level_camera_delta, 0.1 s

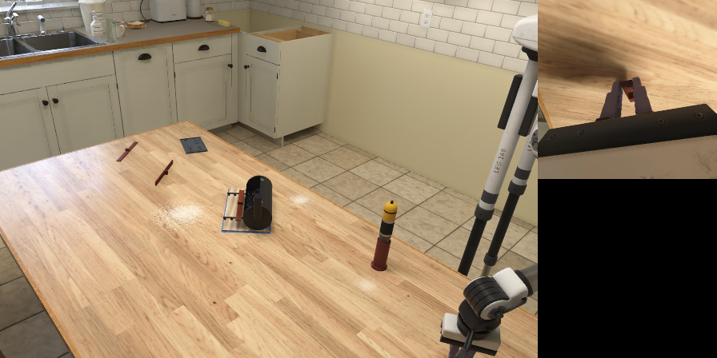R 464 848 686, 6 99 16, -95 1 32, 18. Base. Camera 891, 2 50 87, 100 -4 0

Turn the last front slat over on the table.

R498520497485500506496 B500500500
